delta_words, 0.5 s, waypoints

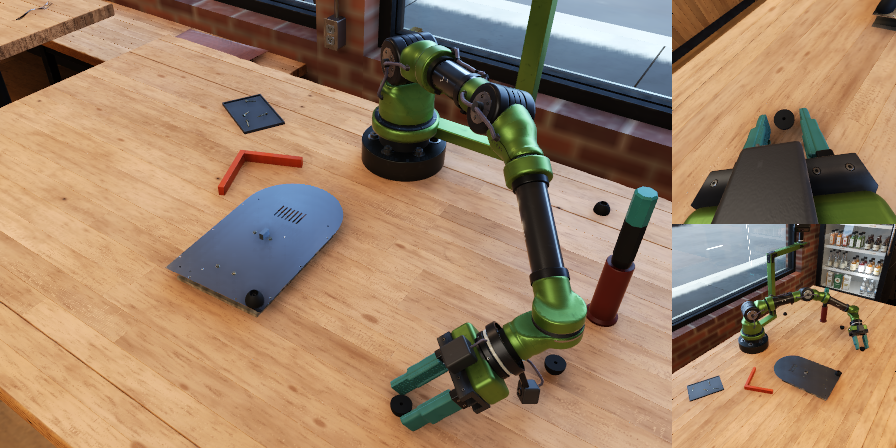R 92 700 490, -80 59 -13, -16 0 99, 44. Camera 720, 0 63 77, 100 0 0

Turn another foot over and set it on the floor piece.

R right 0 close 44
